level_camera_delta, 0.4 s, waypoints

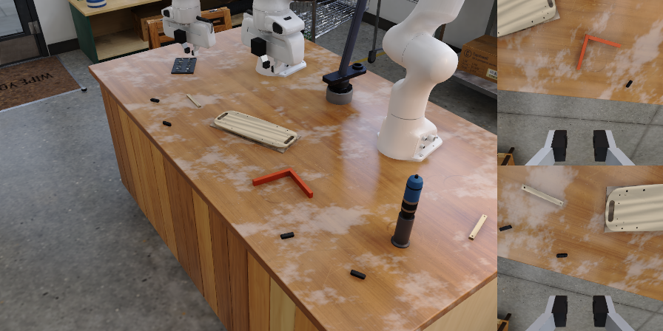R -204 653 1499, 0 100 0, 80 0 -60, 23. L 48 543 1144, 0 100 -1, 64 -1 -77, 23. Camera 917, -1 60 80, 100 2 0

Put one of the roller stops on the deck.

R477581554499438500500 L580453468500475499500
